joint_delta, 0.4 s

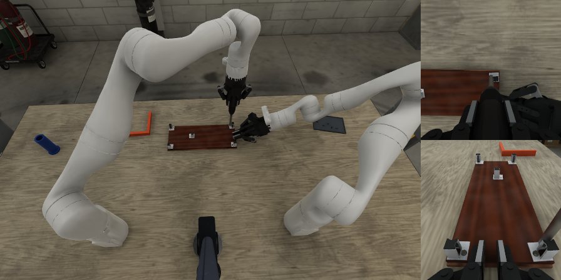R joints -46 74 -47 114 -24 27 133, 440 -159 37, 0 87 -50, 100 0 0, 13. L joints 43 53 -8 47 6 80 -49, 510 -130 179, 0 0 -100, 0 -100 0, 28. Camera -90 -4 813, 55 -3 -84, -5 -100 0

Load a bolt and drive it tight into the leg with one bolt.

R502501502500500496500500 L500500500500500500500472
